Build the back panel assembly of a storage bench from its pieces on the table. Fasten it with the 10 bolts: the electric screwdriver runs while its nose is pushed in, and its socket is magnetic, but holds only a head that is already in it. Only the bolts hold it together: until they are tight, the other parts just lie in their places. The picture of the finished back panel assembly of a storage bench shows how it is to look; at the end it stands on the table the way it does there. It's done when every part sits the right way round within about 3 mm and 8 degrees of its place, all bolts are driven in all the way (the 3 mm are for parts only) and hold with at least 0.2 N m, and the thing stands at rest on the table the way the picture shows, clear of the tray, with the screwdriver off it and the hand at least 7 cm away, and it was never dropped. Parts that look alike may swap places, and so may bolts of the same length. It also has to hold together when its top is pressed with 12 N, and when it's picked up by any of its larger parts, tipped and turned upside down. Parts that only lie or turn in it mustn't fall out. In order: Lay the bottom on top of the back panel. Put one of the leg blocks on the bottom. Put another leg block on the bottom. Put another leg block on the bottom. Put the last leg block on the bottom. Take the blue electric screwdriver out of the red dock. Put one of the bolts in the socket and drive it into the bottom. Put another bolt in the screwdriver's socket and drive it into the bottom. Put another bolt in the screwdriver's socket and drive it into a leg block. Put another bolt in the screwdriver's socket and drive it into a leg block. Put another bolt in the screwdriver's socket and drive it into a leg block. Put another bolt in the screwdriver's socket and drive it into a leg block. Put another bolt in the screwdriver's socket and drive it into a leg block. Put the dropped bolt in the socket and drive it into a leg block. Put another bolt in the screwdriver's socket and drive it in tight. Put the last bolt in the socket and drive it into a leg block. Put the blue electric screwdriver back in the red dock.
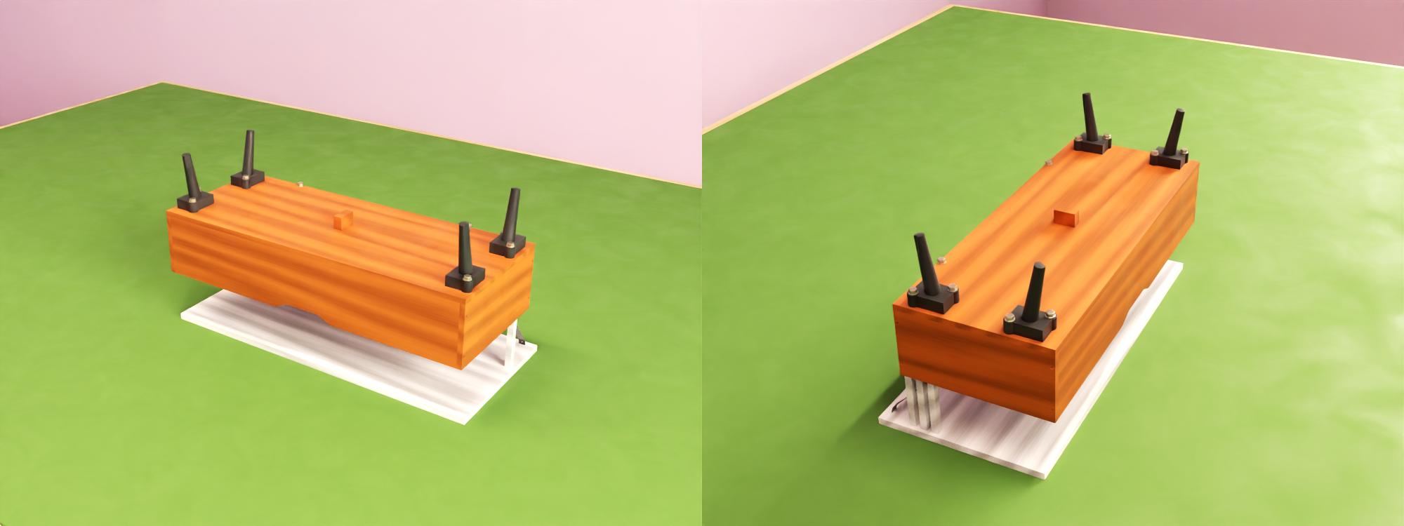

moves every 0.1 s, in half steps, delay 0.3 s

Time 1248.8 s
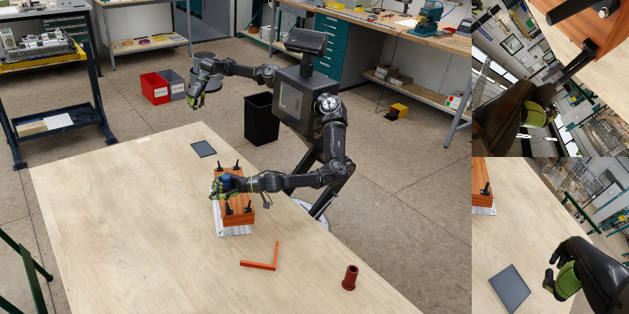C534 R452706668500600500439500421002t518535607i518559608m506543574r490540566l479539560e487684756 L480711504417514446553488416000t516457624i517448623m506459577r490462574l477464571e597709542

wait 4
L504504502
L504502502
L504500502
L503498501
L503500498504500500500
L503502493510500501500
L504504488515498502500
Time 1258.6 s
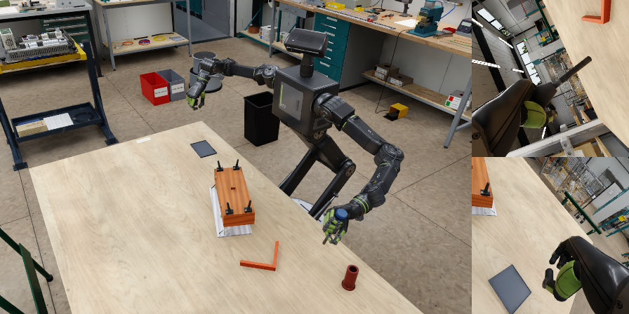C534 R452706668500600500439500421002t518535607i518559608m506543574r490540566l479539560e487684756 L579706449475525406597504475000t516457624i517448623m506459577r490462574l477464571e651696550

L563518480486474485500
L546522486488480488500
L530526491493486492500
L514528496
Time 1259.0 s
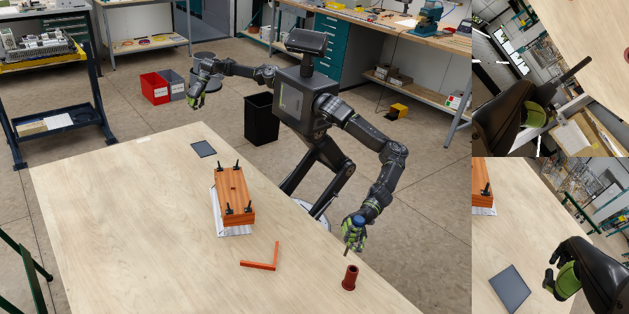C534 R452706668500600500439500421002t518535607i518559608m506543574r490540566l479539560e487684756 L596709443497515401599491496000t516457624i517448623m506459577r490462574l477464571e657694554

L503522498
L500510500
hold
hold
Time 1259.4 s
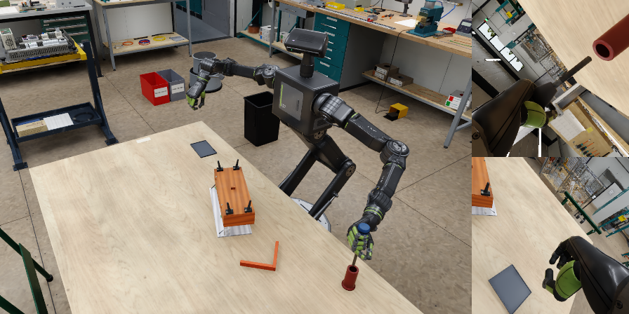C534 R452706668500600500439500421002t518535607i518559608m506543574r490540566l479539560e487684756 L602715441506510401599486504000t516457624i517448623m506459577r490462574l477464571e658694555

hold
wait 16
L501498502
L504510502
L507528503501500502500
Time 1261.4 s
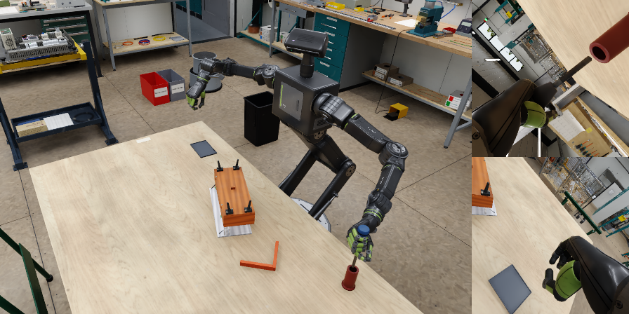C534 R452706668500600500439500421002t518535607i518559608m506543574r490540566l479539560e487684756 L602716441506510401599486504000t516457624i517448623m506459577r490462574l477464571e657696555

L504544502
L501554502
L499558503
L498554504
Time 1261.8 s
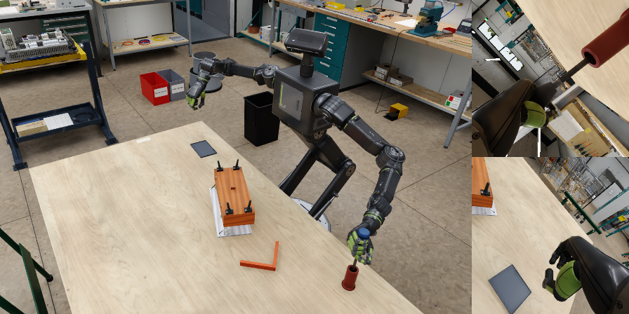C534 R452706668500600500439500421002t518535607i518559608m506543574r490540566l479539560e487684756 L603721441506510401599487504000t516457624i517448623m506459577r490462574l477464571e656701556

L495542503
L498530504
L499522503
L500516500
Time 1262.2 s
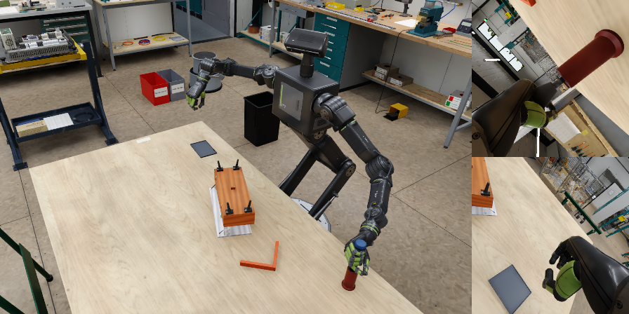C534 R452706668500600500439500421002t518535607i518559608m506543574r490540566l479539560e487684756 L602734441506510401599487504000t516457624i517448623m506459577r490462574l477464571e650716559

hold
hold
hold
hold
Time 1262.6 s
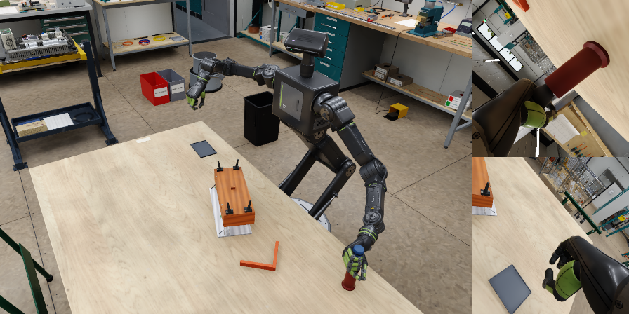C534 R452706668500600500439500421002t518535607i518559608m506543574r490540566l479539560e487684756 L602739441506510401599487504000t516457624i517448623m506459577r490462574l477464571e645721560

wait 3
L499498503i502510495m500501496r500499495l501498491
Lt502490496i501505498m500500497
Lt500507502i499489503m500499511r500500502l501498493
Lt500529504i500466505m498483535r499494524l502499510
Lt498546501i503453502m497452547r497460546l498479532
Lt499539499i503461498m498438535r495441543l493448535
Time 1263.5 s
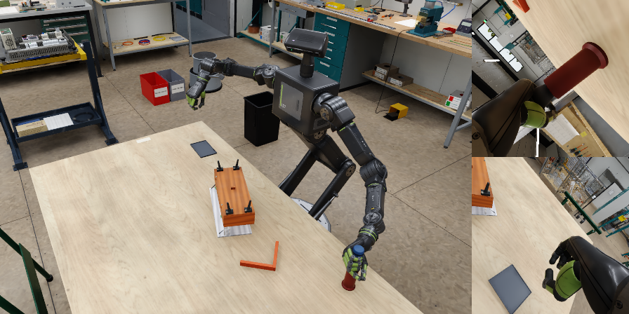C534 R452706668500600500439500421002t518535607i518559608m506543574r490540566l479539560e487684756 L602739441505510401599487504000t516457624i517447623m506459577r490462574l477463572e645721560

Lt500530496i504478496r496444522l493437519
Lm501478501r501470503l497456500
Lm500492499r502486498l501482494
Lt500504499i501498499r502492499l501493496
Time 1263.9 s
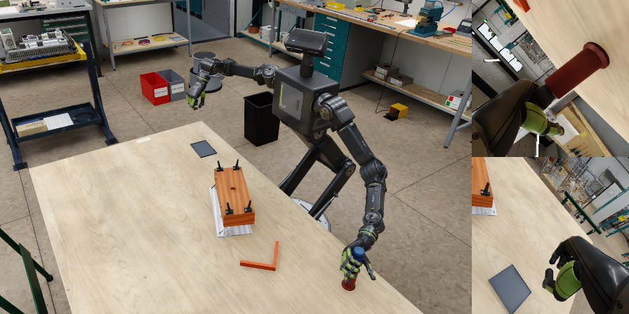C534 R452706668500600500439500421002t518535607i518559608m506543574r490540566l479539560e487684756 L602739441505510401599487504071t514496627i519403627m503418625r485430620l476444604e645721560

hold
Lt500501500m500499500
hold
L500498507
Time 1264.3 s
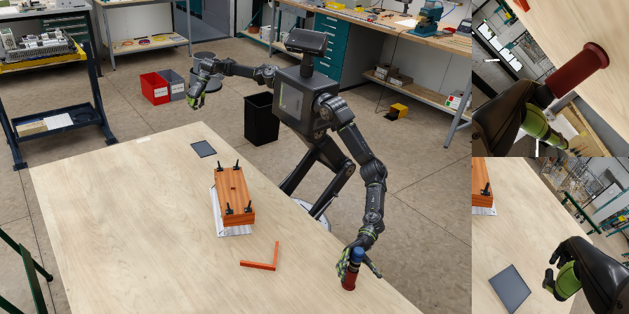C534 R452706668500600500439500421002t518535607i518559608m506543574r490540566l479539560e487684756 L602739441506511401599487504096t515512623i521395624m504394625r487396622l472399604e645721560

L499498526
L498498546
L498496562497500499500
L497496572
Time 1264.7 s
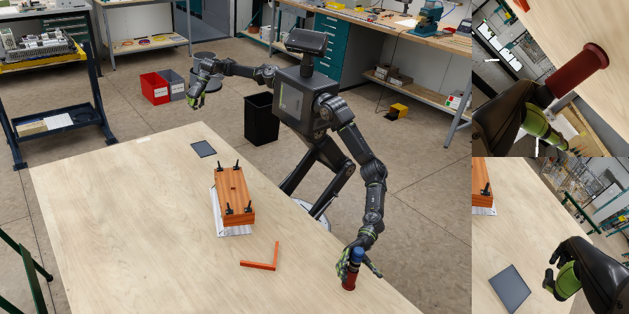C534 R452706668500600500439500421002t518535607i518559608m506543574r490540566l479539560e487684756 L602739442506511401599487504096t515513623i521399626m504393625r487393622l473398603e648721562

L497496572
L495498561
L496498544
L498498527
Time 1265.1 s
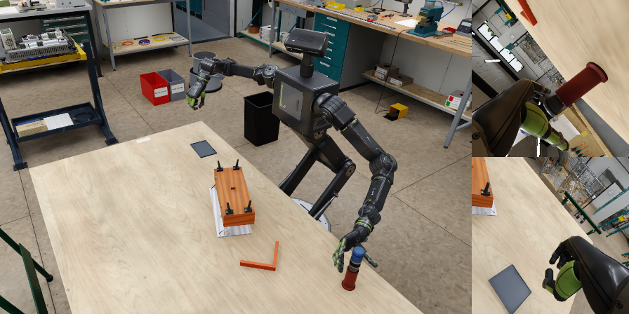C534 R452706668500600500439500421002t518535607i518559608m506543574r490540566l479539560e487684756 L602739456506510401599487504096t515512623i521399626m504393625r487393622l473398603e662712568

hold
hold
L500498500
hold
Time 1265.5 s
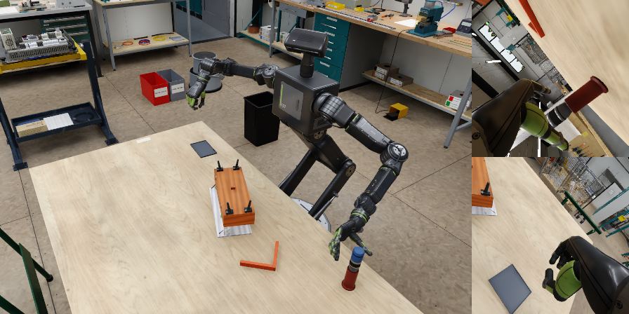C534 R452706668500600500439500421002t518535607i518559608m506543574r490540566l479539560e487684756 L601739464506510401599487504096t515512623i521399626m504393625r487393622l473398603e666706569

hold
hold
hold
hold
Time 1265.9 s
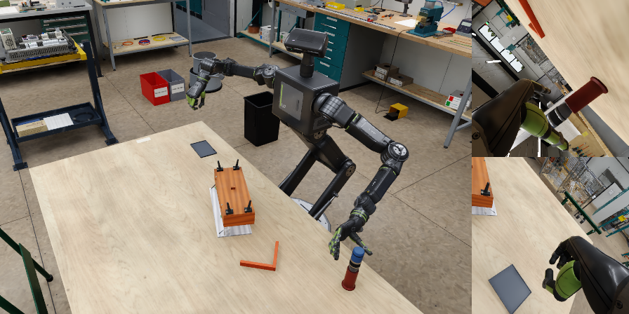C534 R452706668500600500439500421002t518535607i518559608m506543574r490540566l479539560e487684756 L601739465506510401599487504096t515512623i521399626m504393625r487393622l473398603e666706570

hold
hold
hold
hold
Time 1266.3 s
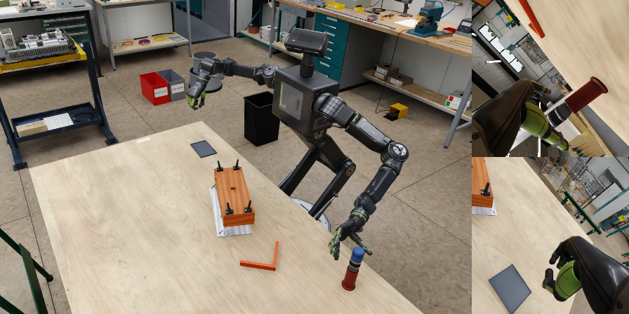C534 R452706668500600500439500421002t518535607i518559608m506543574r490540566l479539560e487684756 L601739465506510401599487504096t515512623i521399626m504393625r487393622l473398603e666706570

done
